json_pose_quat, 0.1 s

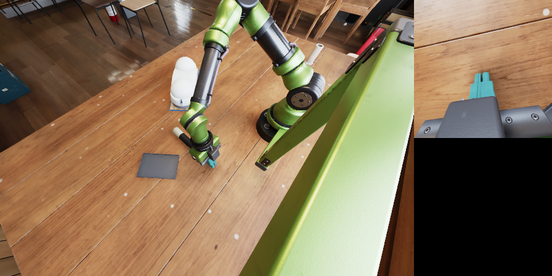R 112 315 26, -31 0 -95, 2 100 -1, 2. Camera 21 451 527, 30 -36 -88, -77 -64 0
{"arm": {"position": [0.112, 0.315, 0.026], "rotation": [0.157, -0.011, -0.988, 0.001], "gripper": 0.002}}

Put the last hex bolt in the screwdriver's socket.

{"arm": {"position": [0.113, 0.313, 0.026], "rotation": [0.159, -0.010, -0.987, -0.002], "gripper": 0.000}}
